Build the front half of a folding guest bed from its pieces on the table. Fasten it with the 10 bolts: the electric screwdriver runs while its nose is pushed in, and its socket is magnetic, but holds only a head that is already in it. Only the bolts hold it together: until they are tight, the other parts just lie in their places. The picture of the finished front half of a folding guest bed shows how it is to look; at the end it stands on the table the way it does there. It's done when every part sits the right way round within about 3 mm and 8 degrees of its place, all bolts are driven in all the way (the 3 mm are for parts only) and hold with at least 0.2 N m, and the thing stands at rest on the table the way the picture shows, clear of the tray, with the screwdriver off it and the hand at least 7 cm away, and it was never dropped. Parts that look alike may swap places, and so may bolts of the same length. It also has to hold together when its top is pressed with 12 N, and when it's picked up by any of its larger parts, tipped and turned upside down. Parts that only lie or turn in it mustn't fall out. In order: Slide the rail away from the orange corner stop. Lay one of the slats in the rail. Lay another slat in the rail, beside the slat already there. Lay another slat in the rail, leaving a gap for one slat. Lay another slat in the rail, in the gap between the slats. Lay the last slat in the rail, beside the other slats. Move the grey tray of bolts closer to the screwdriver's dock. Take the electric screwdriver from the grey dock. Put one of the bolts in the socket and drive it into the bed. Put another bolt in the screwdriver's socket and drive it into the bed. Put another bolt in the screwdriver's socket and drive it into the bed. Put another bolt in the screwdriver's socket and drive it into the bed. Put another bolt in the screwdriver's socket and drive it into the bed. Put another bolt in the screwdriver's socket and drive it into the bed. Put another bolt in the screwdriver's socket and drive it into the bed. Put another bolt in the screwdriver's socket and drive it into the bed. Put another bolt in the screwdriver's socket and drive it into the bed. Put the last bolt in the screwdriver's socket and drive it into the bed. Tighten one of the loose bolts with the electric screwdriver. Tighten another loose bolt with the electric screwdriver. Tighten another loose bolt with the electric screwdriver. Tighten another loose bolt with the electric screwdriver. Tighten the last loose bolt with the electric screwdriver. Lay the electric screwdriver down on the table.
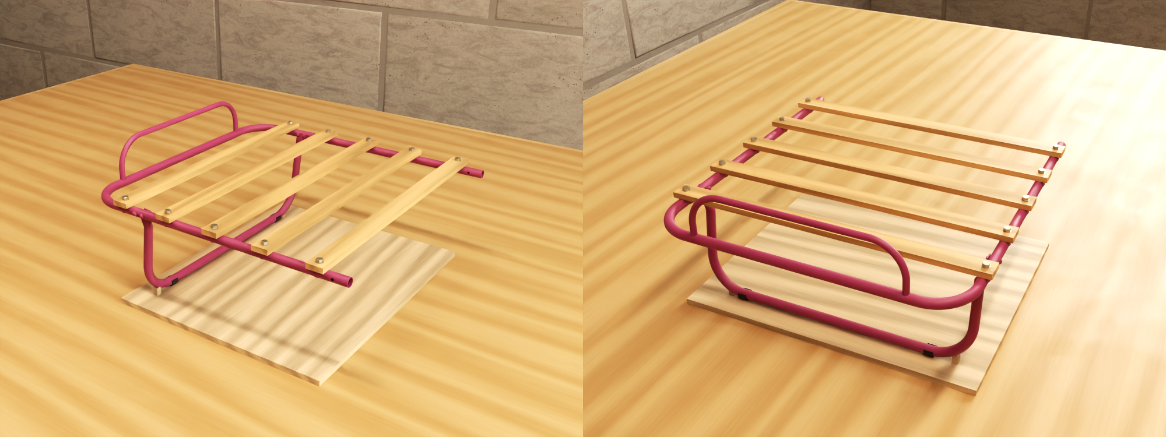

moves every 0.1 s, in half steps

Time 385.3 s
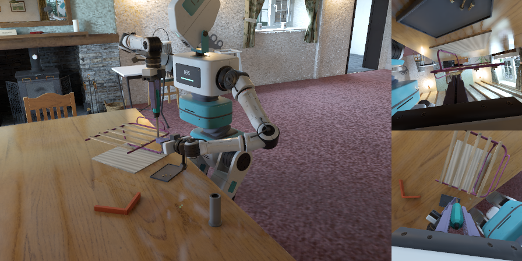C520 R452607613500600500540500592028e416544679 L452646614441516579420500441002e566624563

R501504503
R502506501
R500508500
R501510498
R500512500 L500494500
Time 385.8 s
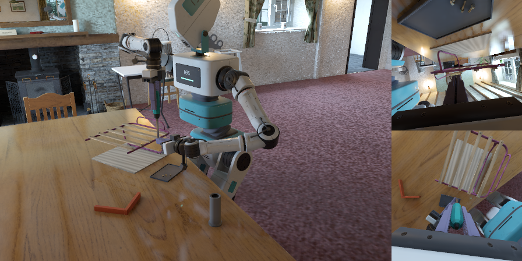C520 R452609613500600500540500592028e416545679 L452647614441517579420500441002e566624563

R500512500
R500510500
hold
R500504500
R499496502
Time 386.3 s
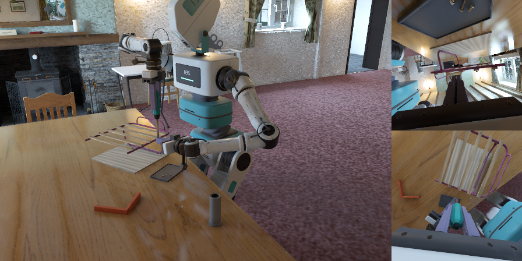C520 R452609613500600500540500592028e416545679 L452647614442517579419500441002e566624563

R500496500
R500500500
L500500500502500501500
hold
L500498500
R500502500
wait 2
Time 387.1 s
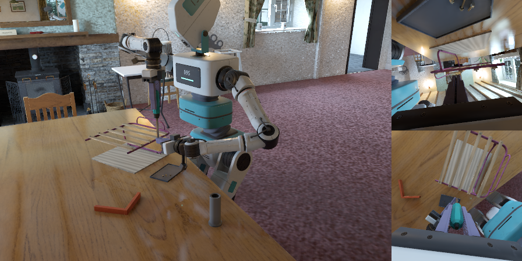C520 R452609613500600500540500592028e416545679 L452646614441516579420500441002e566625563

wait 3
L500498500502500501514
L500498500502500501510
hold
hold
L502500501
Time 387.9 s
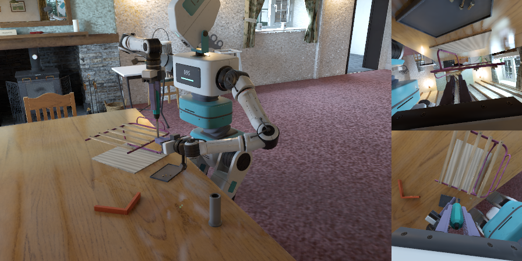C520 R452609613500600500540500592028e416545679 L452646614441515580419500441012e566625563

hold
R500488500 L504500493
R501472503 L515496478498500499500
R495468521 L521500469497498491504
R488480557e478484550 L519510469493496471500
